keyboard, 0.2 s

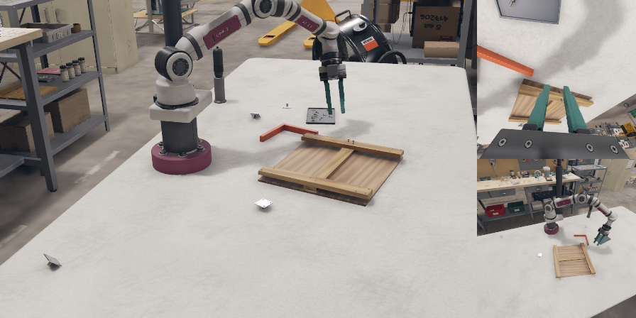R 282 575 1611, 6 88 -46, 98 -13 -12, 27. Camera 1419, -1 41 91, 100 4 0

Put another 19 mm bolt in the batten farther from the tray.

> a7 f7 w42 i8 e5 l1 z2
